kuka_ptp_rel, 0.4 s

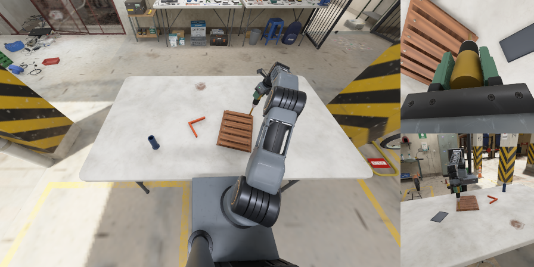R joints 24 56 53 13 62 123, 662 -221 208, 22 11 -97, 47 -88 0, 38. Torso joints 519. Base. Camera 10 165 773, 55 -2 -83, -3 -100 0

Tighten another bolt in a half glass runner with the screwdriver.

PTP_REL {A1 -0.03, A2 -0.24, A3 0.15, A4 -0.01, A5 0.07, A6 0.05}
GRIP(27.8)
